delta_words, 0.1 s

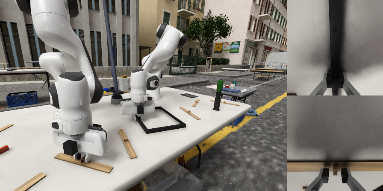R -209 330 413, 0 100 0, 95 0 -30, 24. L -27 336 765, 0 100 0, 94 0 33, 11. Camera 355, 0 25 97, 100 -2 0

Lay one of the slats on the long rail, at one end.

R down 1 tipaway 0 L down 5 tipaway 0 close 11
